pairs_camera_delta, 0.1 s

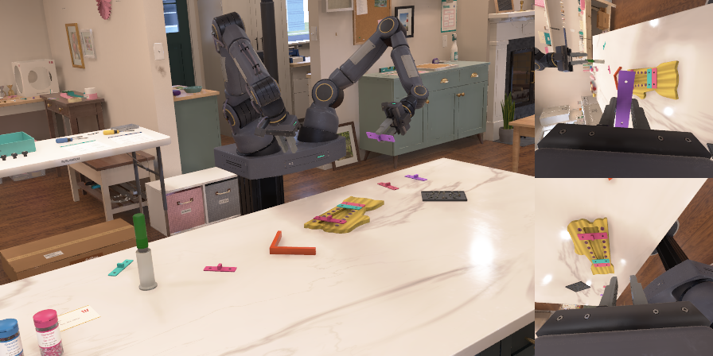R 68 -93 1802, 33 69 64, -84 -9 53, 22. L 390 -145 1983, -65 65 -39, 42 74 53, 25. Base. Camera 1434, -7 -96 -28

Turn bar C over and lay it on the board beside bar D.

R: position x=+47 y=-11 z=+24 rotation rx=+11.4 ry=+10.0 rz=-5.9 | L: position x=-43 y=-4 z=-27 rotation rx=-7.6 ry=-0.1 rz=+10.1 grip=-25 | base forward=+0 left=+0 turn_left=+0.0
